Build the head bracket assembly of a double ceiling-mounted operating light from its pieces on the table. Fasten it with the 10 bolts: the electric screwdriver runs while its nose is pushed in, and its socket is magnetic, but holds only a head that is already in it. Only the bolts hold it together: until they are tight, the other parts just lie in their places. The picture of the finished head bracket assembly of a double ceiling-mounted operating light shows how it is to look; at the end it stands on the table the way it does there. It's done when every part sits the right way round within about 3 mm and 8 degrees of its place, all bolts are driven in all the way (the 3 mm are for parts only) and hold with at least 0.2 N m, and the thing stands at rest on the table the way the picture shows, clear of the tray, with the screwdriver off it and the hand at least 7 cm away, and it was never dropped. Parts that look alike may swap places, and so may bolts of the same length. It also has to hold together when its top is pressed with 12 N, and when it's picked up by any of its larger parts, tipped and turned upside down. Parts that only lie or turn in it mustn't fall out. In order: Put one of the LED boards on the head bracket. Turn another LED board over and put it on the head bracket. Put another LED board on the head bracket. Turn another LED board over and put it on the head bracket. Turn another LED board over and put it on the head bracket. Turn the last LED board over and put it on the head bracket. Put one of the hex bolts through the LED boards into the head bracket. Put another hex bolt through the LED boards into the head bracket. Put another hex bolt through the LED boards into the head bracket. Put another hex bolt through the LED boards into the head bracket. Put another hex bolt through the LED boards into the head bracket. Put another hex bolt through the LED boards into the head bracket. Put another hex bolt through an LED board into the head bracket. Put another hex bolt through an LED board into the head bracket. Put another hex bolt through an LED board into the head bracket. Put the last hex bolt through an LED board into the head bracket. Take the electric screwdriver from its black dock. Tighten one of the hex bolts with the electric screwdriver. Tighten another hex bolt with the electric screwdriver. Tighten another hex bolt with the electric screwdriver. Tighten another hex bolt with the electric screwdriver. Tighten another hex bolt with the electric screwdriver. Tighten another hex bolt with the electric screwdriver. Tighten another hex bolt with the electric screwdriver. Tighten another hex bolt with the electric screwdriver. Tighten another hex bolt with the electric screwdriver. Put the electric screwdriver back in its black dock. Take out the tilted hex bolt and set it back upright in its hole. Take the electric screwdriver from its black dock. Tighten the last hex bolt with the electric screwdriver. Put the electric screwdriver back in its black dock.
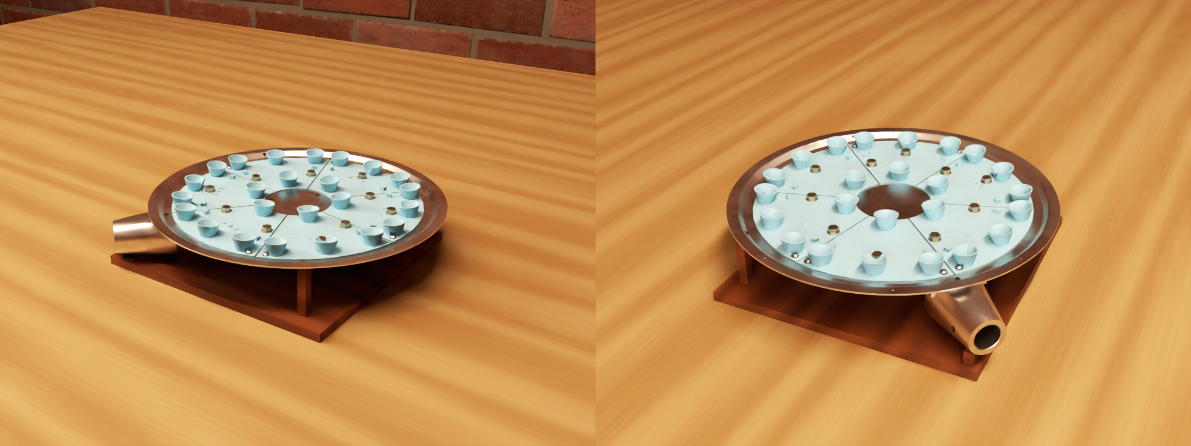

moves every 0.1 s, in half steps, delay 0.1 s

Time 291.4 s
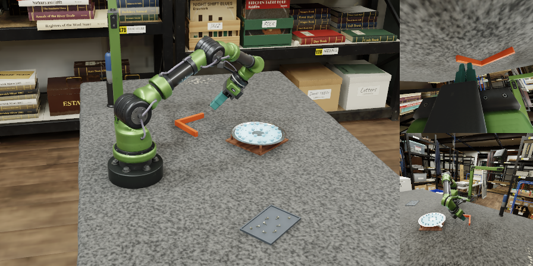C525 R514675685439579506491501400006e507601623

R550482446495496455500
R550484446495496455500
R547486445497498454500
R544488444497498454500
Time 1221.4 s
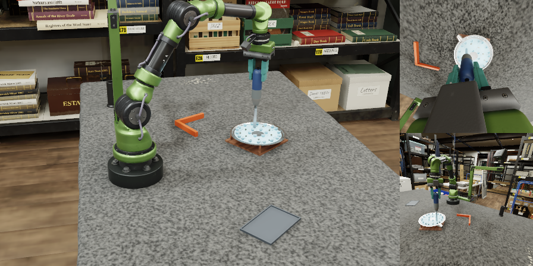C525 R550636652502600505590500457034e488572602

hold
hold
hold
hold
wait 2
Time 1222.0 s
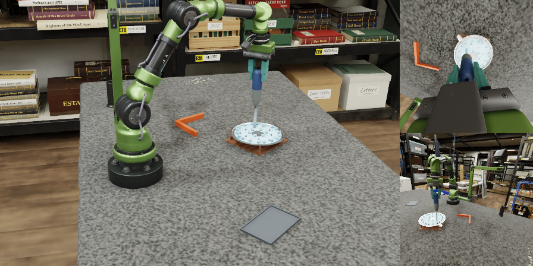C525 R550636652502600505590500457034e488572602

hold
hold
hold
hold
hold
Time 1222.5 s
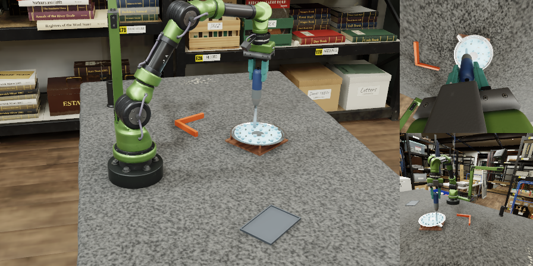C525 R550636652502600505590500457034e488572602

hold
hold
hold
hold
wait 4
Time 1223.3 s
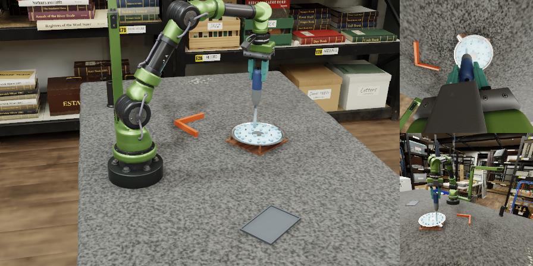C525 R550636652502600505590500457034e488572602

hold
hold
hold
hold
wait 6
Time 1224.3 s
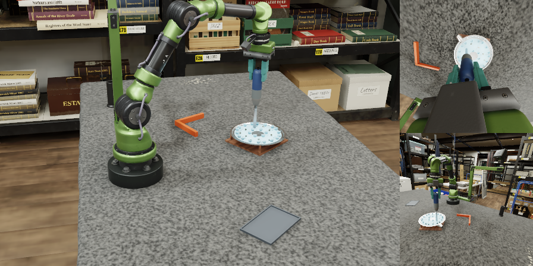C525 R550636652502600505590500457034e488572602

hold
hold
hold
hold
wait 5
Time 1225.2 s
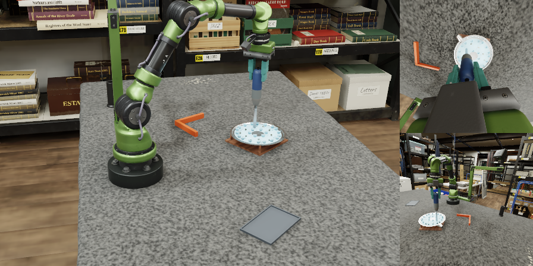C525 R550636652502600505590500457034e488572602

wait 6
R494502496503500497500
R487500490506502493500
R481500486511502489500
R476502484512502487500
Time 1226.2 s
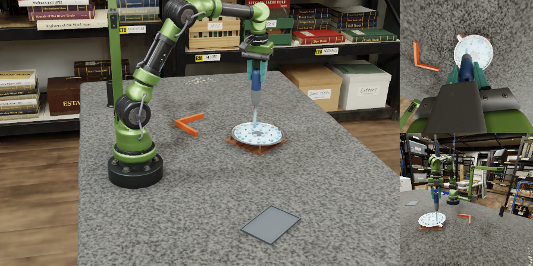C525 R549636651505600507590499456034e485569600

R476502482511500485500
R474504482511500485500
R476506482511500485500
R476508482511500485500
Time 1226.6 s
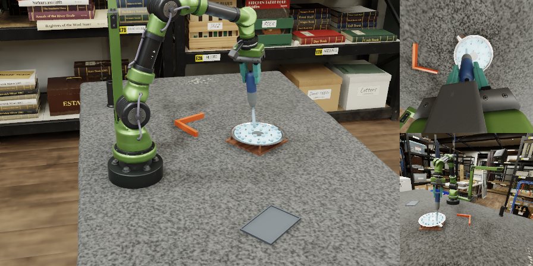C525 R544637647517597516589492455034e473563593

R476508482512500487500
R476508482512500487500
R476512482509500486500
R476512484509498486500
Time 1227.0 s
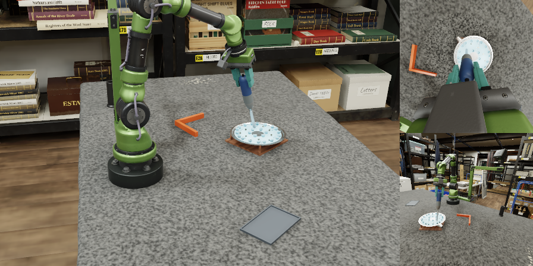C525 R538639643528592525588486454034e461560587

R479512485508498488500
R481510486507498491500
R487504490504500494500
R494496496
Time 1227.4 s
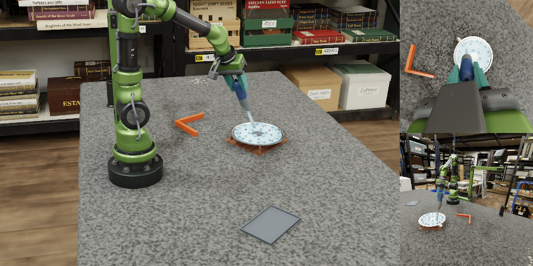C525 R534641640538587533586480453034e451559584

R499486496497498503500
R501474497496494506500
R507470497493488509500
R512470497486482514500
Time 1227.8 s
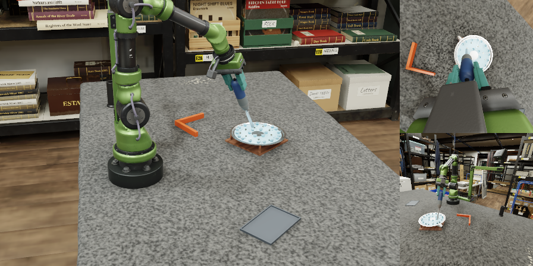C525 R533638639536588532587481455034e450559583

R513474501483478517500
R513478506481476518500
R510484509479476517500
R507486512479476517500
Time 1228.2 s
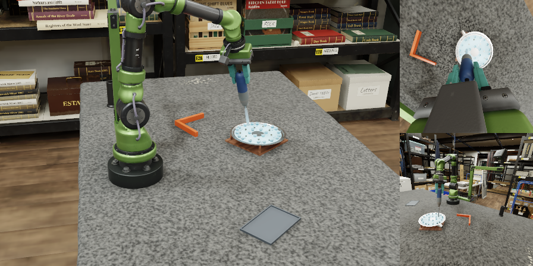C525 R535633639519595525595489472034e459560586

R504490516478474515500
R502496516479474513500
R500504515482480509500
R500508511488486507500
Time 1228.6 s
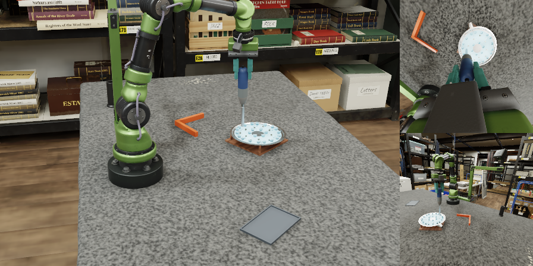C525 R536631642504599510600497492034e471563592

R498506507
R499500503498498501500
hold
hold
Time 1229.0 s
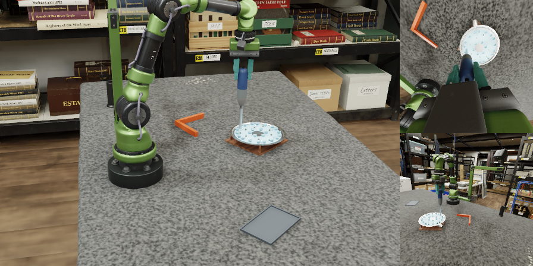C525 R536633643500600504600500498034e475564594

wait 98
R502500495503500501500
R509504484506500504500
R514506475509500507500
R514504475510500509500
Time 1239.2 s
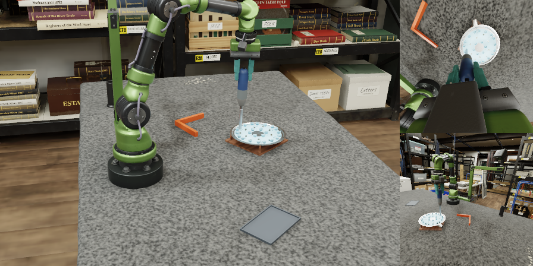C525 R537633642499600506600501498034e475564593

R513504478507500508500
R510504481507500506500
R507502484506500504500
R504500490503500503500
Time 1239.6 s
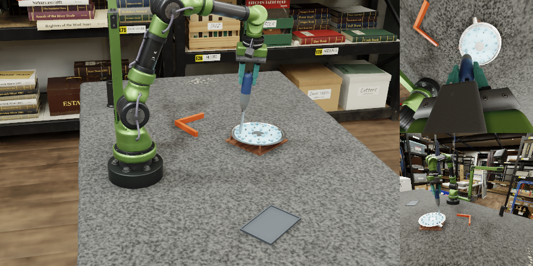C525 R540635637493599513600507499034e477564592

R504500494
hold
hold
hold
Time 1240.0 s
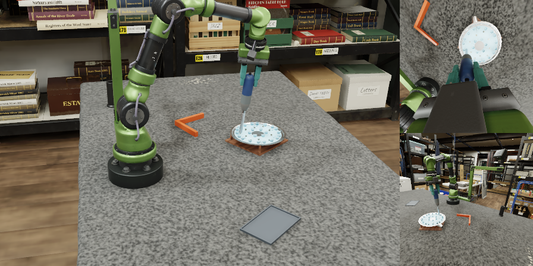C525 R540635635492599514600509499034e478565591

R500498500503500501500
hold
R500498500500500500500
hold
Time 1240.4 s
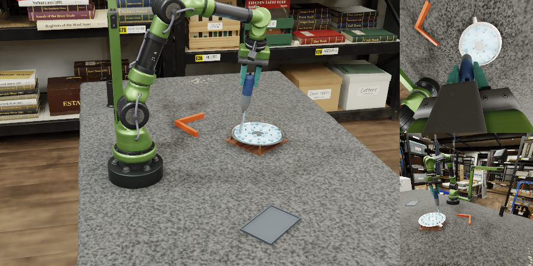C525 R540635635491598515600509499034e478565591

hold
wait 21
R500496500500498500500
hold
hold
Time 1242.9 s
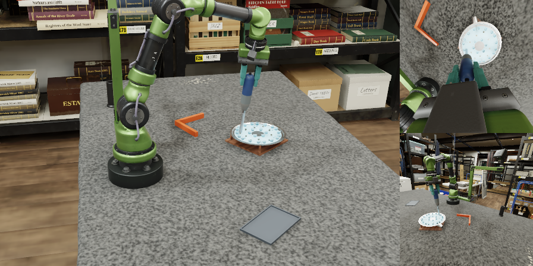C525 R540635635491599515600509499034e478565591

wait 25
R500498500501502502500
R502498499501504502500
hold
hold
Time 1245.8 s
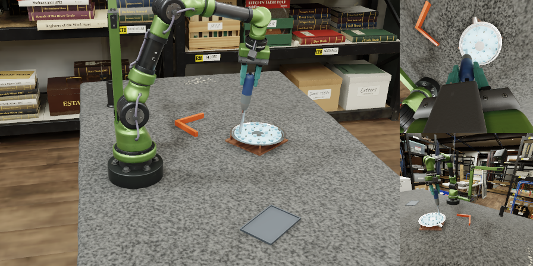C525 R541635635491598515600510498034e478565591

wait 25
R500500500
R500504500
R500506500
R500504500
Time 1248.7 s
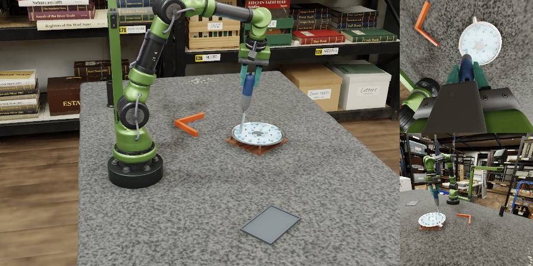C525 R541635635491598515600510498034e478565591

hold
hold
hold
hold
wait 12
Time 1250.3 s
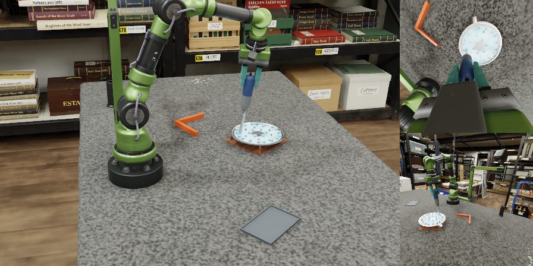C525 R541636635491598515599510498034e478565591

hold
hold
hold
hold
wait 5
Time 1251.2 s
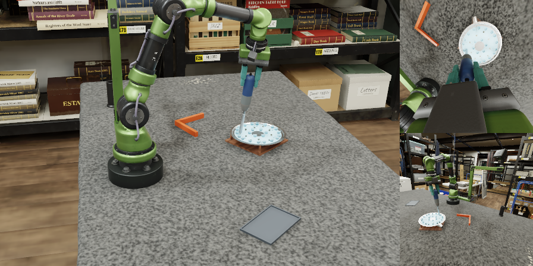C525 R541636635491598515599510498034e478565591

hold
hold
hold
hold
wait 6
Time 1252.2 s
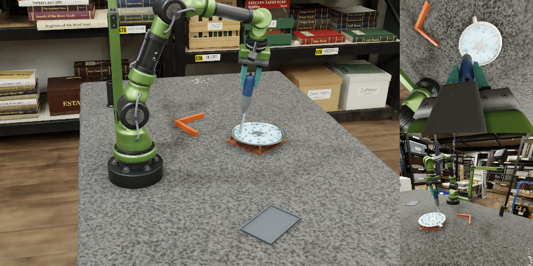C525 R541636635491598515599510498034e478565591

hold
hold
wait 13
R498502501500502500500
R498502501500504500500
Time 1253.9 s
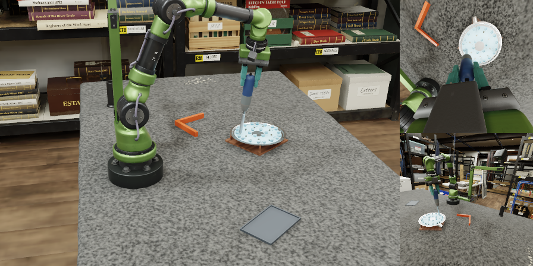C525 R541636635491598515599510498034e478565591

R496502501497508499500
R495500504497514499500
R493500505495518498500
R491500506495522498500
